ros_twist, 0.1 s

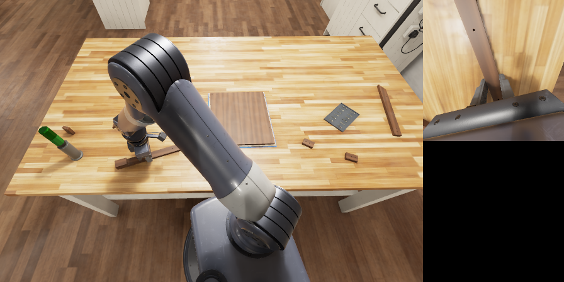R 409 309 774, -1 0 -100, -99 -11 1, 28. Base. Camera 7 140 1480, 50 -11 -86, -22 -98 0

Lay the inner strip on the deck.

twist: {linear: {x: 0.002, y: -0.001, z: 0.025}, angular: {x: 0.00, y: 0.00, z: 0.00}}
gripper: {position: 0.018}
cmd_vel: {linear: {x: 0.000, y: 0.000}, angular: {z: 0.00}}
